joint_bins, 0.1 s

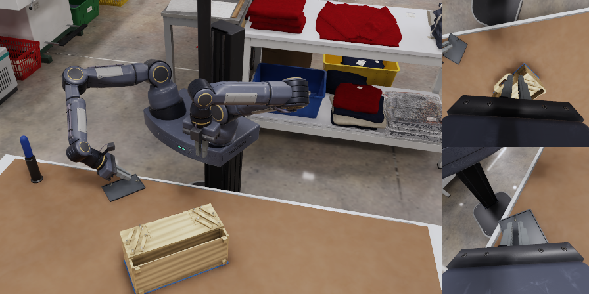R joints 19 76 43 80 -30 74 69, 408 -15 41, -59 39 -71, 55 83 0, 10. L joints 85 37 112 106 129 -100 -135, 345 332 313, 0 -1 -100, -26 97 -1, 11. Torso joints 506. Base. Camera 1133 1082 1186, -60 -51 -62, -66 75 2

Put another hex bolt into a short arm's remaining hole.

128 128 128 128 128 128 127 24 128 128 128 128 128 128 128 26 128 128 128 128
